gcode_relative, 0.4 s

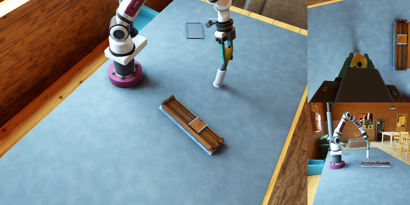R 426 200 175, 35 -12 -93, -33 -94 0, 34. Camera 606 -670 946, -33 51 -80, 84 55 0

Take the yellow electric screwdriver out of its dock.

G91 G1 X-0.3 Y-0.1 Z52.3 A-0.4 B-0.2 C0.0 S0.0
